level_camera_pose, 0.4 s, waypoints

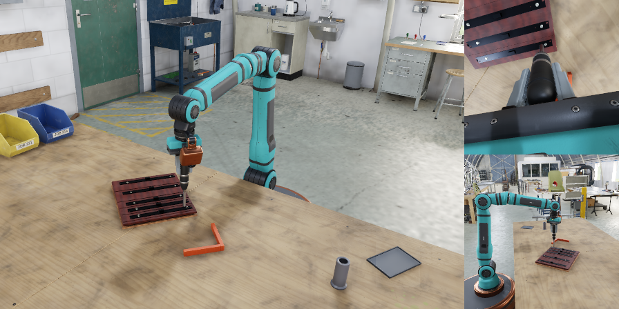R -137 674 1286, 0 100 0, 93 0 37, 32. Base. Camera 858, 2 43 90, 100 -5 0
R466669572500600500593500537032 B500500500

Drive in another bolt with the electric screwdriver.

R469669573500600500593500537000
